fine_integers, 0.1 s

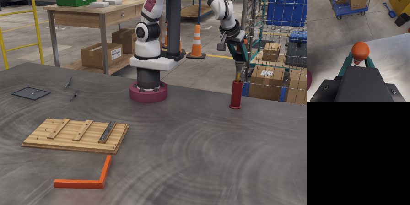R -38 378 971, -58 19 -79, 31 95 0, 34. Camera 1176 582 1318, -82 -39 -41, -42 91 -1
-3767,37809,97090,-3886,-24575,-1368,3435

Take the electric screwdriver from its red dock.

-3898,37878,101013,-3870,-24519,-1378,0
